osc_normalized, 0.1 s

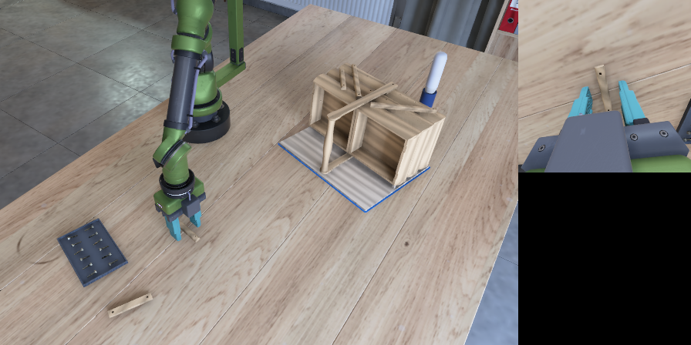R 223 -312 773, 0 0 -100, -17 -98 0, 44. Camera 708 -728 1533, -41 59 -69, 82 57 1

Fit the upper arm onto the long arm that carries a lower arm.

[0.000, 0.000, 0.000, 0.000, 0.000, 0.000, 0.15]
